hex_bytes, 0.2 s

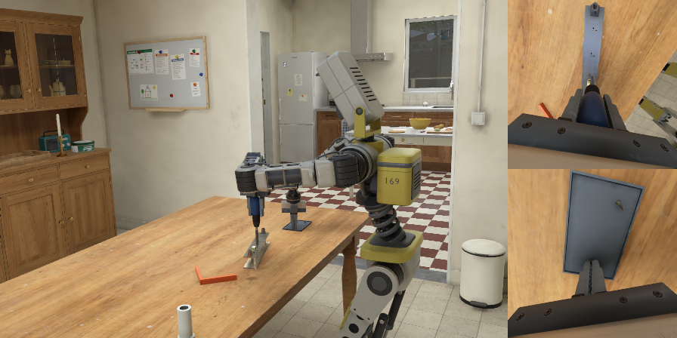R 161 706 2174, 0 100 1, 100 0 -3, 2. L -11 532 1822, 0 100 1, 94 0 -34, 36. Base. Camera 1481, -1 19 98, 100 4 0

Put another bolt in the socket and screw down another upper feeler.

800800800800800800FFF8087E7800800800800C24800800800
